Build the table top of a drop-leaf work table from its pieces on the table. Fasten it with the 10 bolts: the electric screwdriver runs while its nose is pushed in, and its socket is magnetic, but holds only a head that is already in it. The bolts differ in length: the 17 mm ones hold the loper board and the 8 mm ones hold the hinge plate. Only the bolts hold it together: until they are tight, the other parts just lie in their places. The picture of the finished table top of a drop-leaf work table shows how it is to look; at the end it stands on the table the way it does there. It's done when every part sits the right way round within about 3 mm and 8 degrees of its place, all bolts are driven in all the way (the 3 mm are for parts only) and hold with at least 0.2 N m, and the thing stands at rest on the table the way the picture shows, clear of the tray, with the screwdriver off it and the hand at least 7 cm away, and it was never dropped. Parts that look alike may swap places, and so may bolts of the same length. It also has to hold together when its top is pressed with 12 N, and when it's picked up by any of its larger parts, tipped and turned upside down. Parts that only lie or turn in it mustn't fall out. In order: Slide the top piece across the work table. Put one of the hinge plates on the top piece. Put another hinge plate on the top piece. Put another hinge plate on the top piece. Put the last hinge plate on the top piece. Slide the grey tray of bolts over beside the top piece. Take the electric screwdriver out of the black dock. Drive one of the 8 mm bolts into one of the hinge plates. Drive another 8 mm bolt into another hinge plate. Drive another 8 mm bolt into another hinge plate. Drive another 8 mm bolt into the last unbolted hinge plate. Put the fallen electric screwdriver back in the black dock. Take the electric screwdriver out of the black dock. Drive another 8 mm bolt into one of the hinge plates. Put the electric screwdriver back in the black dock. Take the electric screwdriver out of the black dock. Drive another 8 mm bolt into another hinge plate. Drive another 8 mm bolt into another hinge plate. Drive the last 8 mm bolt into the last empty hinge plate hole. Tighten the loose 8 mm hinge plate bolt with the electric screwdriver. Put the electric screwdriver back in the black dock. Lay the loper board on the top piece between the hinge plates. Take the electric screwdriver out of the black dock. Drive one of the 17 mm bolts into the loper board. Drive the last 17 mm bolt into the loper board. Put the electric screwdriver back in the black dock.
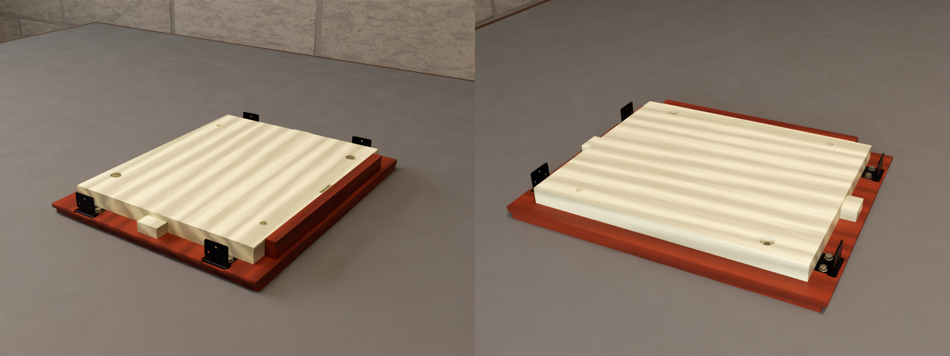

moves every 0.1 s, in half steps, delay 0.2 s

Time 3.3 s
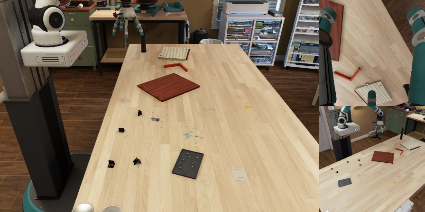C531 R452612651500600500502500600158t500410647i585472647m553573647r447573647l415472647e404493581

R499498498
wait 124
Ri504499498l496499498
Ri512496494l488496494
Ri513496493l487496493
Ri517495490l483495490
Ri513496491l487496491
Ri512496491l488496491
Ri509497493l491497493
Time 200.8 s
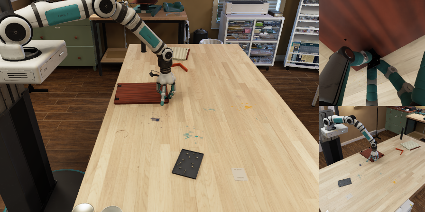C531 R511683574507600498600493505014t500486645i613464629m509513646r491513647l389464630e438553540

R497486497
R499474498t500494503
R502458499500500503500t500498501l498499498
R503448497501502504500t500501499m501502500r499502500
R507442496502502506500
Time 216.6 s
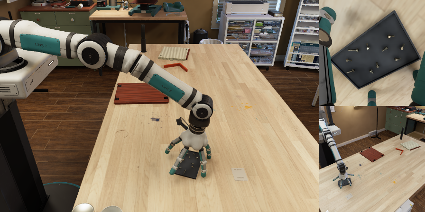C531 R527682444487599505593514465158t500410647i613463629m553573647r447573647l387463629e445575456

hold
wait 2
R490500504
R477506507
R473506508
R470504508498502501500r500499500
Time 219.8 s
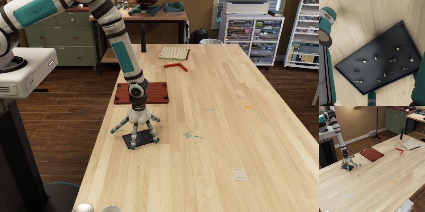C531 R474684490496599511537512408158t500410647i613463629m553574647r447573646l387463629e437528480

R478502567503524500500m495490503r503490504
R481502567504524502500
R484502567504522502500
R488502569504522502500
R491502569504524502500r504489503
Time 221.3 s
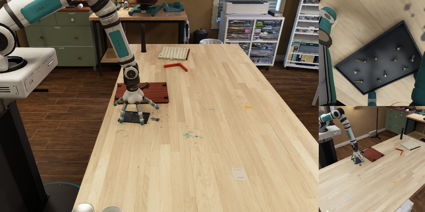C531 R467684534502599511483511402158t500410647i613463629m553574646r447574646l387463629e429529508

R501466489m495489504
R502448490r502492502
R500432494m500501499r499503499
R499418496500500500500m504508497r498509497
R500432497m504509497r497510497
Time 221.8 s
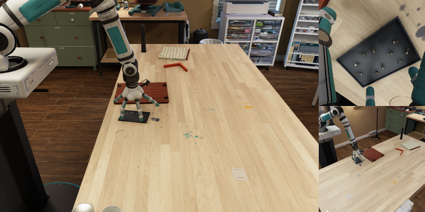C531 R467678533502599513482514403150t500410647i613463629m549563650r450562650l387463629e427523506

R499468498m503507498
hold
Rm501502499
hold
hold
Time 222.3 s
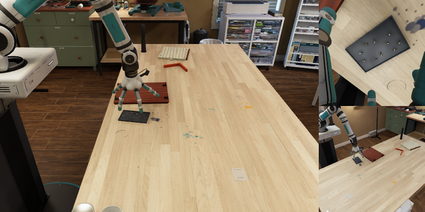C531 R467665532502599513482514403158t500410647i613463629m553572647r447572647l387463629e422514503

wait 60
Ri497501503l504501503
Ri489504509l512504509
Ri480507514l520507514
Ri477507514l522507514
Ri483505509l517505509
hold
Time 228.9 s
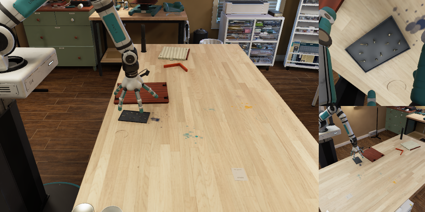C531 R467665533502599513482513403158t500410647i606466635m553573647r447572647l394466635e422514503

Ri496501502l504501502
hold
hold
hold
B500503500
B500508500
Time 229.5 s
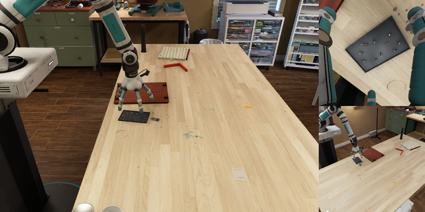C531 R467665533502599513482513403158t500410647i586472646m553573647r447572647l414472647e422514503

B500515500
B500521500
B500527500
B500533500
R499498498 B501538500
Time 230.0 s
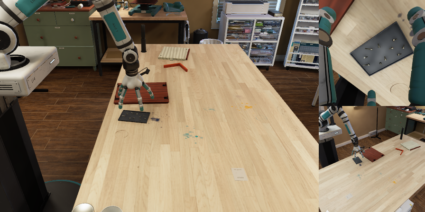C531 R467665538502599513482514403158t500410647i586472647m553573647r447572647l414472647e422514509

B501543500
B500548500
B500552500
B501555500
B501558500
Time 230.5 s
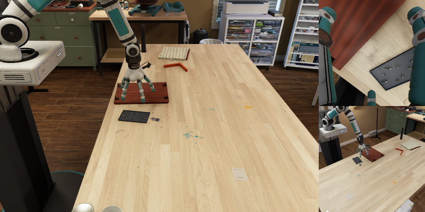C531 R469665557502599513482514403158t500410647i586472647m553573647r447572647l414472647e423514530

B500561500
B500563500
B501564500
B501565500
B501565500
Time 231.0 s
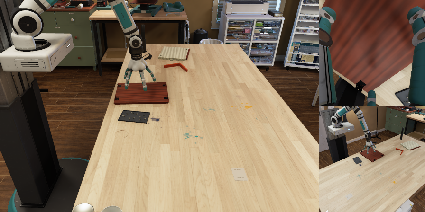C531 R470665592502599513482513403158t500410647i586472647m553573647r447572647l414472647e424514562

B500564500
B500562500
B500560500
B501557500
B501554500
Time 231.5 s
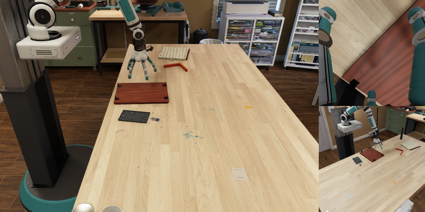C531 R471665627502599513482513403158t500410647i586472647m553573647r447572647l414472647e426514597

B500551500
B500547500
B500542500
B501536500
B501531500
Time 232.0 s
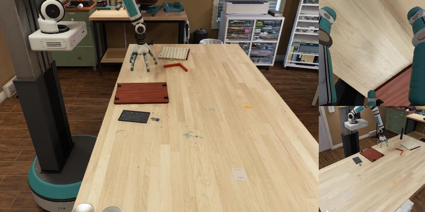C531 R472665656502599513482513403158t500410647i586472647m553573647r447572647l414472647e427514626

B500525500
B500519500
B500513500
B500506500
hold
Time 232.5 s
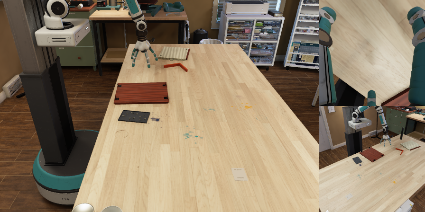C531 R473665672502599513482513403158t500410647i586472647m553573647r447572647l414472647e428514642

B500501500
B500502500
B500503500
B500504500
B500506500
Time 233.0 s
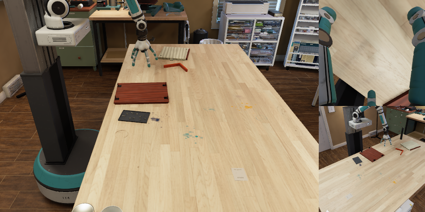C531 R473665674502599513482514403158t500410647i586472647m553573647r447572647l414472647e428514644

B500507500
B500507500
B500507500
B500508500
B500509500
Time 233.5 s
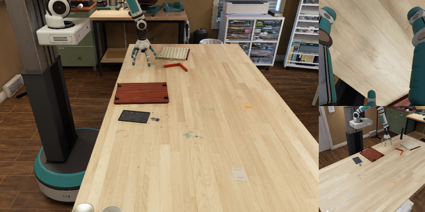C531 R473665677502599513482513403158t500410647i586472647m553573647r447572647l414472647e428514647

B500510500
B500510500
B500510500
B500510500
B501511500
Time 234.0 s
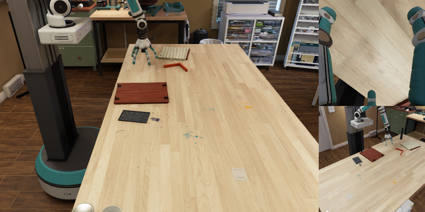C531 R473665682502599513482513403158t500410647i586472647m553573647r447572647l414472647e428514652

B501511500
B500511500
B500510500
B500510500
B500510500
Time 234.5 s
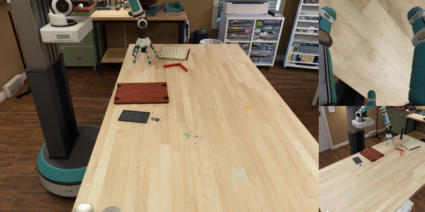C531 R474666688502599513482513403158t500410647i586472647m553573647r447572647l414472647e428514658

B500509500
B500508500
B500508500
B500507500
B500506500
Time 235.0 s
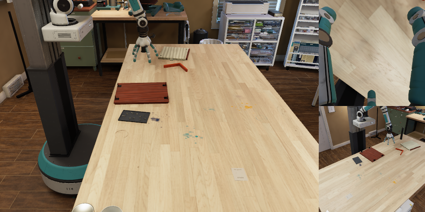C531 R474665693502599513482513403158t500410647i586472647m553573647r447572647l414472647e428514663

B500506500
B500505500
B500504500
hold
hold
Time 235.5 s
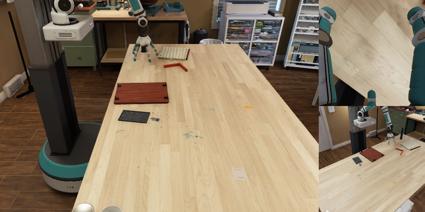C531 R474665696502599513482513403158t500410647i586472647m553573647r447572647l414472647e429514666

B500500500
hold
hold
hold
hold
hold
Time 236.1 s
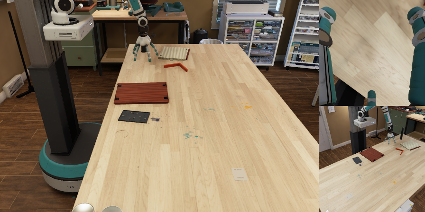C531 R474665697502599513482513403158t500410647i586472647m553573647r447572647l414472647e429514667

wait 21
R498492486
R495484467
R494476444
R492470424
R493464410
R492460406
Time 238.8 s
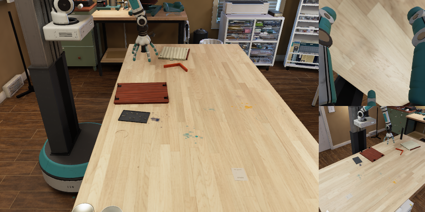C531 R474662688502599514482514403158t500410647i586472647m553573647r447572647l414472647e428511663

R492460406
R491460407
R491462404
R491462404
R491462404
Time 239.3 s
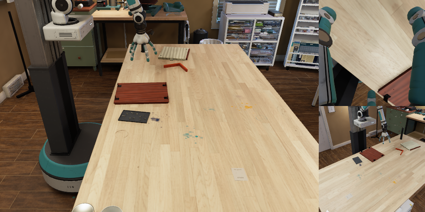C531 R472651663502599514482514403158t500410647i586472647m553573647r447572647l414472647e423501647

R491462404
R492462406
R494458407t500501500i499500500m499499500r501500500
R491450420497494500500t500502501i497501501m498497501r502498501l503501501
R488438441496488498500t500507503i489504504m493491504r507492504l511504504
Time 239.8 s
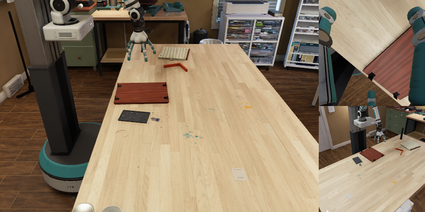C531 R470641637502599514482514403158t500410647i586472647m553573647r447572647l414472647e414494633

R489444496496482498500t500516505i477508506m486480506r515480506l524508506
R495460558496480498500t500525505i464512505m478470505r522470505l536512505
R498476595494482500500t500523503i466511502m479471502r521471502l534511502
R499486602497484500500t500521499i470510497m481474497r518474497l530510497
R499492599499484498500t500511497i486504496m491488496r509488496l514505496
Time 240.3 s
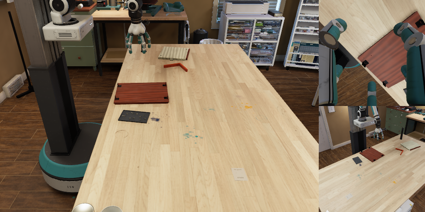C531 R468628636502599511496511401109t500432652i557482653m535548653r465548653l443482653e403488632

R500492598499486498500t500492495i509497494m505507494r495507494l491497494
R499492599499486498500t500496495i518494496m511515496r489515496l482494496
R499492599500486500500t500505497i509497498m506508498r494508498l491497498
R499492599500486500500t500507499i505499499m503504499r497504499l495498499
R500492601499486498500t500501500i503499500m502503500r498503500l497499500
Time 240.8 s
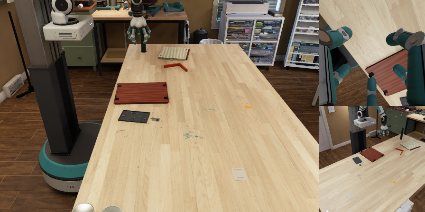C531 R469627661502600508509508401089t500439648i547485647m529539647r471539648l453485648e402487643

R500492601499484498500t500494500i506498500m504506500r496506500l494498500
R499492599500484500500t500500499i501500500m501501500r499501500l499500500
R498492598500486500500t500499500i502499500m501502500r499502500l498499500
R498494598499486498500
R498492598499486498500t500495501i505498500m503504500r497504500l495498500
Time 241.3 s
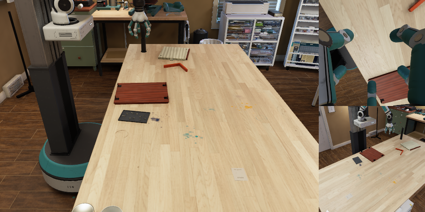C531 R469625692501600506524506403097t500443646i554483647m533546647r467546647l446483647e403490654

R500492598500486500500t500499500i501500500m501500500r499500500l499500500
R500492598500486500500t500497500i503499500m502502500r498502500l497499500
R498494598500486500500t500499500i501500500m501501500l499500500
R498494598500486500500t500495500i504499500m503504500r497504500l496499500
R500494598499484498500t500499500i501500500m501501500r500501500l499500500
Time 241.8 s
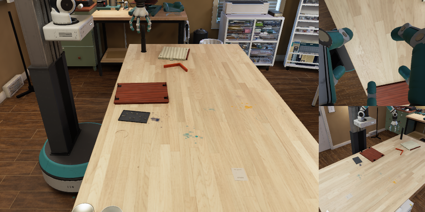C531 R469623719501600504537504407103t500440647i557482647m535548647r465548647l443481647e406495667

R500494598499484498500t500496500i504499500m502503500r498503500l496499500
R499494599500486500500t500499500i502499500m501501500r499501500l498499500
R499494599500486500500t500496500i504498500m502504500r497503500l496499500
R499492599500486500500t500499500i501499500m501501500r499501500l499500500
R498492598497486500500
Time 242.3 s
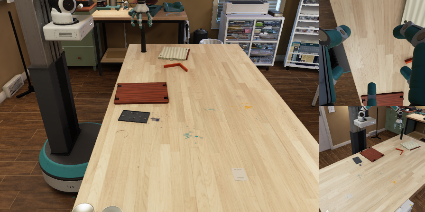C531 R469622747500600502549502413111t500436647i561480647m537551647r463551647l439480647e409505681

R499492596499486498500t500502500r500501500
R498494589500486500500i499501500m499499500r500500499
R498494576500488500500t500506500i493502500m496495500r504495500l506502500
R497496561500492500500t500511499i486505499m491488499r509488499l514504499
R498496544500494500500t500517498i477508497m486481497r514481497l523507497
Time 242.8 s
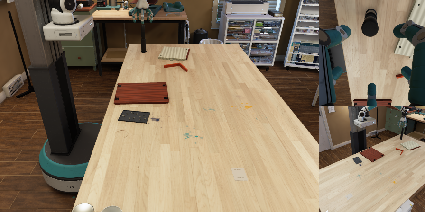C531 R470621773500600500561500420112t500437647i561480647m538552647r462552647l439480647e411520695

R498496525t500495500i505499500m503504500r498503500l496498500
R497496508502498499500
hold
Rm503505500
hold
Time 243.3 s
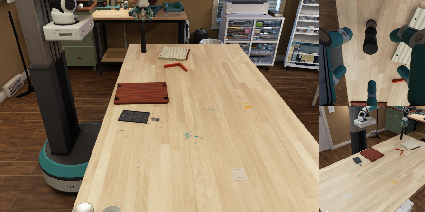C531 R470621782500600499564500423104t500439647i557482647m535548647r465548647l444481647e412530702

R499498498
hold
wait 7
R497500497t500501500i499500500m499499500r501499500l501501500
R497504497t500506500i492502500m495493500r505494500l507503500
R497508500t500514499i481506498m489484498r511484498l518506498
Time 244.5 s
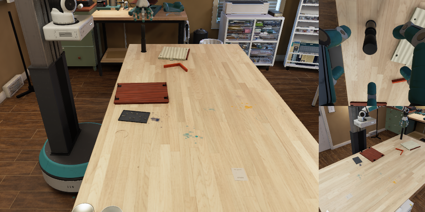C531 R470621782500600500564500423109t500437647i560481647m537551647r463550647l441480647e412530702

R497512500t500525496i467511493m480472493r520472493l532511493
R497516500t500526494i468511490m480473490r520472490l533511490
R496518498t500496501i508497502m505507502r495507502l493498502
R496520498t500490503i517494505m510514505r490515505l484494505
R494524500t500489503
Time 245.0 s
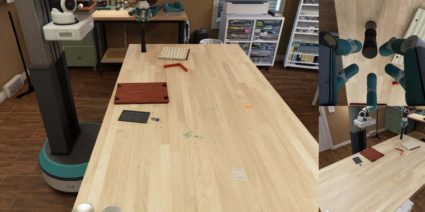C531 R470625782500600500564500423045t500464643i527492640m516523640r484522640l473492640e412532702

R494530500t500501501i502499501m502502501r498502501l497499501
R497538500
R499550498m498497500r502497500l503501500
R499562498m499499500r501499500l501500500
R497568497t500509498i489504498m493490498r507491498l511504498
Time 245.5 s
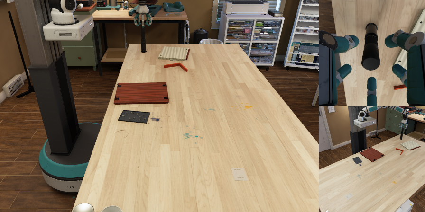C531 R469634783500600500564500423076t500454647i543486646m527537646r473537646l456486646e413536704

R496568498t500519494i475508491m485479491r515479491l525508491
R496558498t500521493i473509489m483477489r517477489l528509489
R497542497t500495502i507498503m504506503r496506503l494498503
R499522496r489515507l483495507
Ri519494507m512516507r488517507l480494507
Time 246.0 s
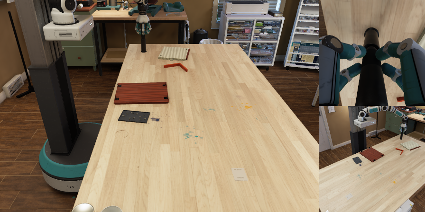C531 R469651783500600499564500423031t500473641i521493639m513518639r487518639l478492639e415546706

R499498498i507498502m505507502r495506502l492498502
Rm501502500r499501500l498499500
hold
Rl501500500
R497500497l501500500
R497504497
R497506497
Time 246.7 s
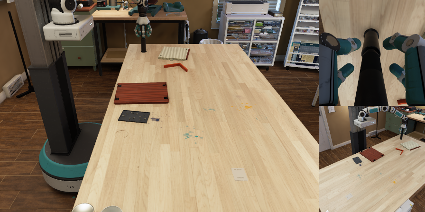C531 R469654783500600500564500423067t500459647i539487647m524533647r475534647l460487647e415548707

R497506500
R497506497
R497506497
R497506497
R499498498
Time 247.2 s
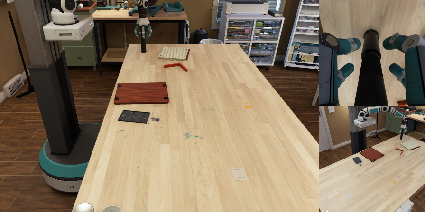C531 R469655783500600500564500423067t500459647i539487647m524533647r476534647l461487647e415549707

R497498497
hold
hold
hold
hold
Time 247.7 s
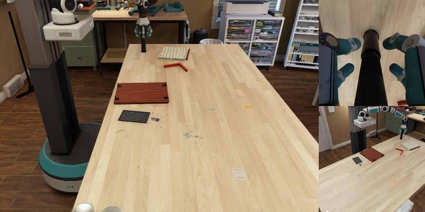C531 R469655783500600500564500423067t500459647i539487647m524533647r476534647l461487647e415549707

hold
Rt500501500i498500500m500499500r501499500l501501500
Rt500504500i495501500m498496500r503496500l505502500
Rt500505500i495502500m497496500l505502500
Rt500505500i495502500m497496500r503496500l505502500
Rt500505500i495502500m497496500r503496500l505502500
Rt500505500i495502500m497496500r503496500l505502500
Rt500505500i495502500m497496500r503496500l505501500
Rt500505500i495502500m497496500r503496500l506501500
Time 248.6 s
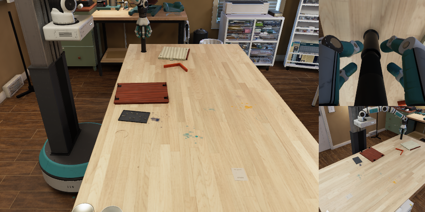C531 R469655783500600500564500423055t500465646i533489647m521529647r479529647l467490647e415549707

Rt500505500i494502500m497496500r503496500l505501500
Rt500505500i494502500m497496500r503496500l505502500
Rt500505500i494502500m497496500r503496500l505502500
Rt500505500i494502500m497496500r503496500l506502500
Rt500505500i494502499m497496500r503496500l501500499
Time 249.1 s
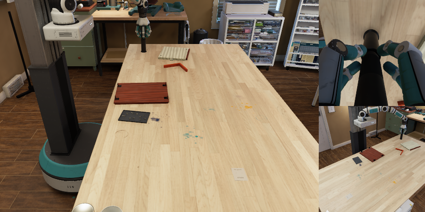C531 R469655783500600500564500423041t500472646i526492647m517523647r483523647l474491647e415549707

Rt500505500i494502499m497496500r503496500
Rt500499500i499500500m497496500r500499500
Rt500503498i495501498m498497498r503496498l505502498
Rt500514493i481506489m489485490r512483489l520507491
Rt500525486i469510477m482475479r520473478l532510480
Rt500528481i463512470m478470472r523469471l536512472
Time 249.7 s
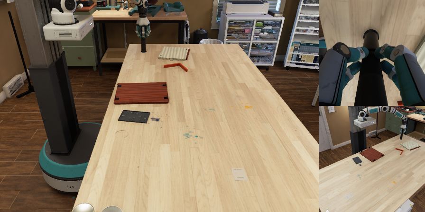C531 R469655783500600500564500423029t500478647i519494647m513517647r486519647l476492647e415549707

R497498497t500527482i464511471m479471473l536511473
Rr522469472
Rl535511474
hold
R497492497
R497478497
R497458497
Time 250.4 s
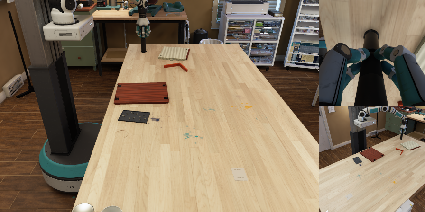C531 R469656783500600500564500423026t500480646i518495646m512516646r487518646l478493646e415549707

R499436498
R499420498
R497408497
R497404497
R499412496
